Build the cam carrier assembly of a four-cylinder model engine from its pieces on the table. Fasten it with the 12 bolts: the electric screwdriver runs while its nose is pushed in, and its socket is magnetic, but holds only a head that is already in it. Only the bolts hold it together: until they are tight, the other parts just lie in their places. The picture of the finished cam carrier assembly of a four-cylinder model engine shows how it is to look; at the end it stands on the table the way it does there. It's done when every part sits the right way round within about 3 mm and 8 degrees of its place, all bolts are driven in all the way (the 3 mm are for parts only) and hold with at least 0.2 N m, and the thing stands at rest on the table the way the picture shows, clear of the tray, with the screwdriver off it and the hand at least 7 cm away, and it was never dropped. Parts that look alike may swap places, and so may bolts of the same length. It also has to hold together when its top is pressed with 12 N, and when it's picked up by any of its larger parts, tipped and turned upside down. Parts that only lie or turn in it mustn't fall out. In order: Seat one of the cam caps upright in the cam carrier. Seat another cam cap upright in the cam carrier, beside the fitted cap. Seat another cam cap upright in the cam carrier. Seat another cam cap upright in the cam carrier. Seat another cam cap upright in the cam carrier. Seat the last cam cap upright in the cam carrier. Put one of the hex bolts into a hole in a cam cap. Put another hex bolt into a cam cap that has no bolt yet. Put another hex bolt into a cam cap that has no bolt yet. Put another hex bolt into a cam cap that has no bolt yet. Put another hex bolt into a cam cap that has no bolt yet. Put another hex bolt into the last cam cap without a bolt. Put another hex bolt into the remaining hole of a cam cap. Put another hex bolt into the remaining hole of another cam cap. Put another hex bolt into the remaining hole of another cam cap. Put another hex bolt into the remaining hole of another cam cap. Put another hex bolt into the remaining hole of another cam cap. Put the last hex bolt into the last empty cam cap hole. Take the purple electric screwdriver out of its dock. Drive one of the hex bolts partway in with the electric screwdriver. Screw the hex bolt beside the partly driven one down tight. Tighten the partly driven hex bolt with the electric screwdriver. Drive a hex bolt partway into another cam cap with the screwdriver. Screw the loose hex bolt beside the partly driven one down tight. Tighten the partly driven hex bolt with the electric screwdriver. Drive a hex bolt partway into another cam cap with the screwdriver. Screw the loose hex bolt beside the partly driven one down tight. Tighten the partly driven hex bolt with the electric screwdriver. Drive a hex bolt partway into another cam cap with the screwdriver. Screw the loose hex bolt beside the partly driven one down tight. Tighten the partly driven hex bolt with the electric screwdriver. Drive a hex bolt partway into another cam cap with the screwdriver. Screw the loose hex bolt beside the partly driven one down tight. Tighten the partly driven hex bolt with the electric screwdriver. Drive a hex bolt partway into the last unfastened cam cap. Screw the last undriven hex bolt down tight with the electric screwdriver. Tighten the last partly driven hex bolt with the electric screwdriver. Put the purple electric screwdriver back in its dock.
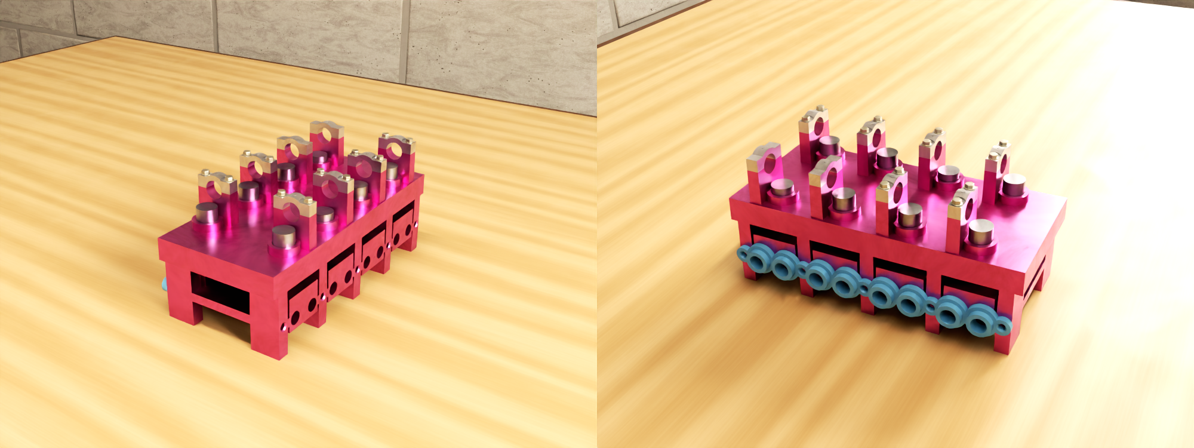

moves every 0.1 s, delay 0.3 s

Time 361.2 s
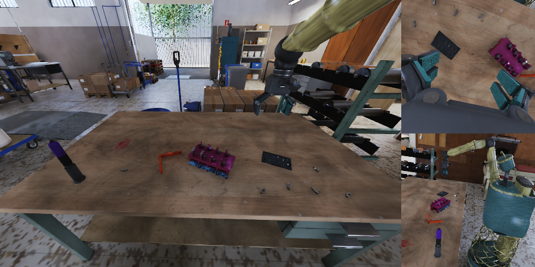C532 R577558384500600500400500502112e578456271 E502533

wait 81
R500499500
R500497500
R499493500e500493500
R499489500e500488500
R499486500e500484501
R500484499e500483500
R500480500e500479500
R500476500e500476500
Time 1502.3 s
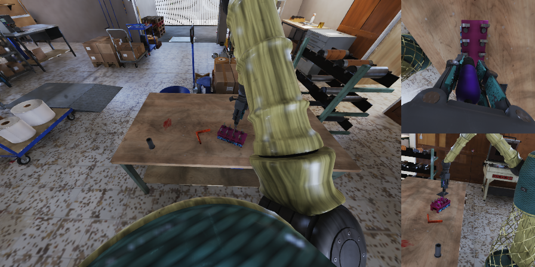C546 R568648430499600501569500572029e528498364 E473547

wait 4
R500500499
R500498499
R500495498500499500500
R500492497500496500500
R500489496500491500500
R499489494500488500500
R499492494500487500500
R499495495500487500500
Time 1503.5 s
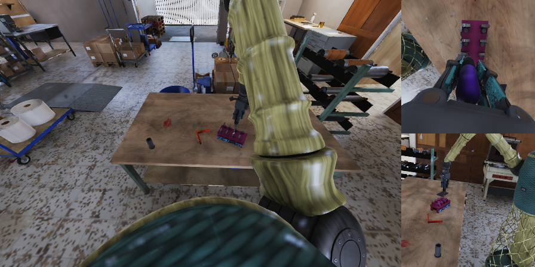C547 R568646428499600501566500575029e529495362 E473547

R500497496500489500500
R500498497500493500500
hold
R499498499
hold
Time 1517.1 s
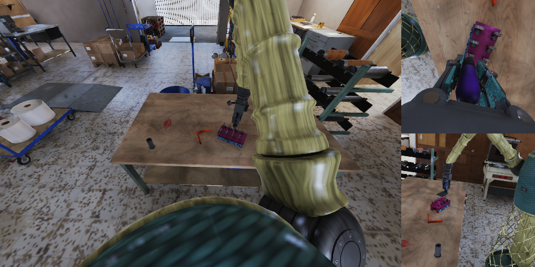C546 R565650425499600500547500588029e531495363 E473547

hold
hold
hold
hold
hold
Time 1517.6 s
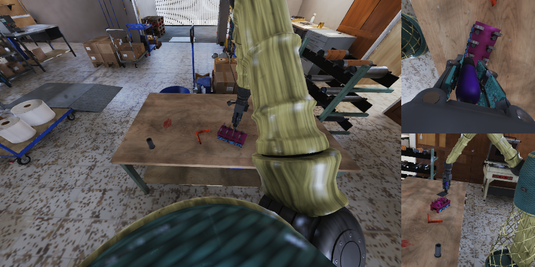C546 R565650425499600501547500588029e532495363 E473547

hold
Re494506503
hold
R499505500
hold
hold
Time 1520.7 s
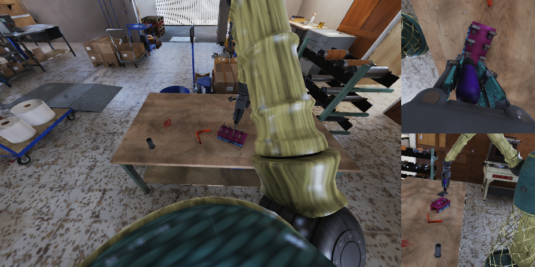C546 R567645428499600500547501588029e530495362 E473547

R499500499
R500500499
hold
R500500499
hold
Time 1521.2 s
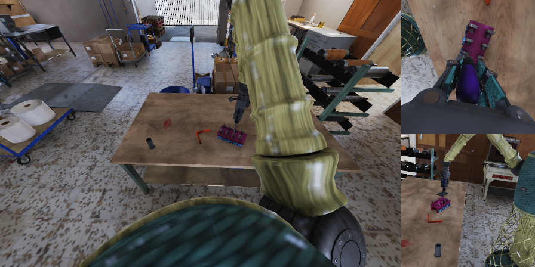C546 R568646429499600500547500588029e530496363 E473547

R499499499
hold
hold
hold
hold
hold
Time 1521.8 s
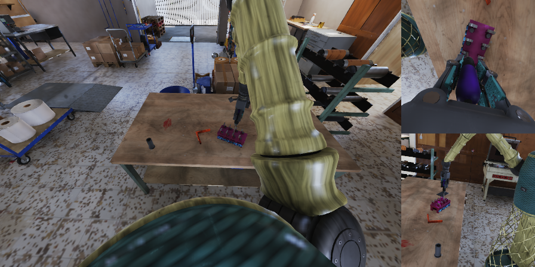C546 R568647429499600500547500588029e530496363 E473547

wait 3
R499501500
R499503500
R499505499
R500505499
hold
R500503500
R500503500
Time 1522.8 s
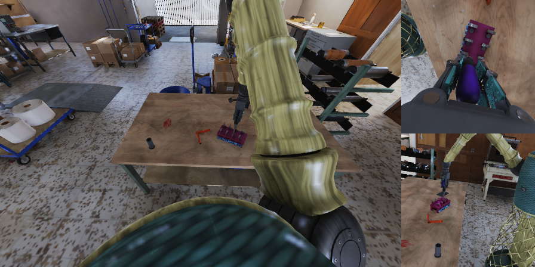C546 R567648430499600500547500588029e531497364 E473547

R500504499
hold
R500504500
hold
hold
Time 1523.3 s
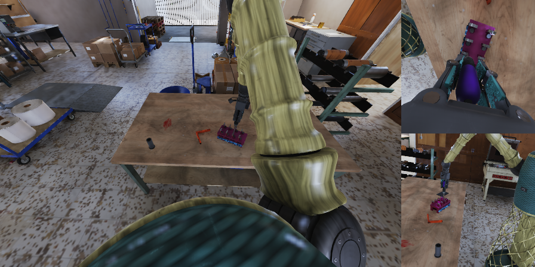C546 R568649430499600500547500588029e531497364 E473547

R500504499
hold
R500504500
R500504500
R500505500
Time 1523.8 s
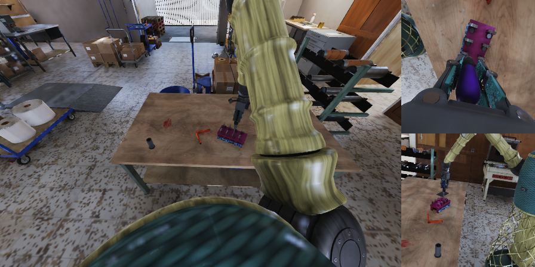C546 R568649430499600500547500588029e531497365 E473547

hold
hold
hold
hold
R500505499
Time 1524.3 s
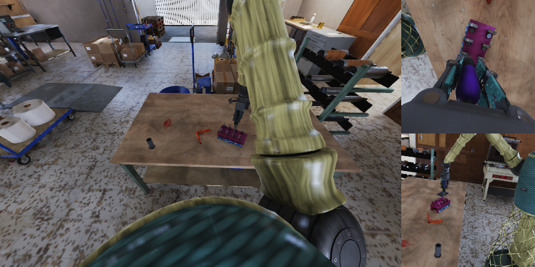C546 R568649430499600500547500588029e531498365 E473547

hold
R500505500500500500500
R500505500
hold
hold
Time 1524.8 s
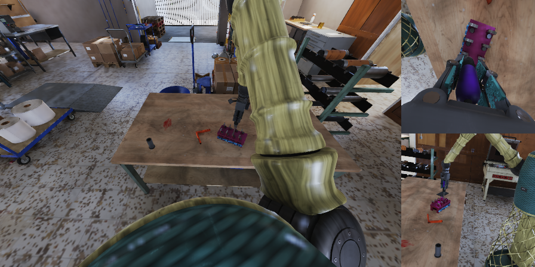C546 R568650430499600500546500589029e531498365 E473547

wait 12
R500506500
hold
hold
R500505499
hold
hold
hold
hold
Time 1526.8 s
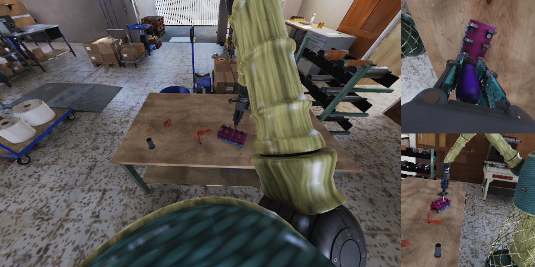C546 R568650430499600500547500588029e531498365 E473547

hold
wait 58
R499504500
R499502500
R499499500
R500494500
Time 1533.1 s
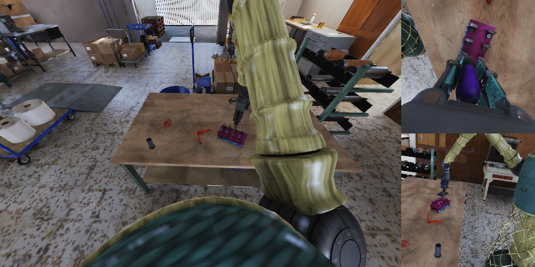C546 R568650430499600500547500588029e531498365 E473547

R500491504
R499489510
R497488517
R496490523
R496494527
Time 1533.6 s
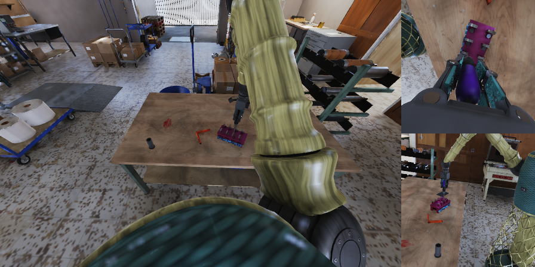C546 R567647431499600500547501588029e530497363 E473547

R497498528
R497499522
R498498515
R498498507
R499498502
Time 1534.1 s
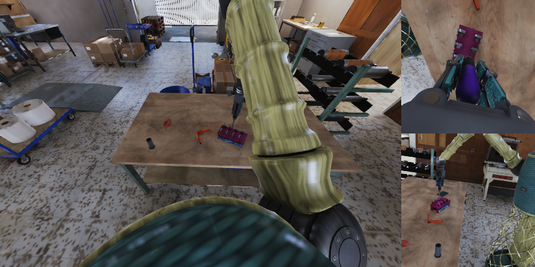C547 R566644444499600500547501588029e528503367 E473547

hold
R500499500
hold
hold
hold
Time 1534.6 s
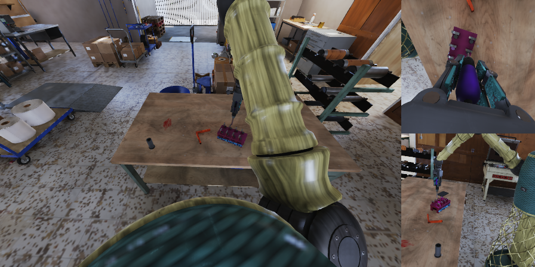C546 R566644447499600500547501588029e528504368 E473547

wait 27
R499498501
R498499505
R497500508
R497502508
R498503505
R499502502
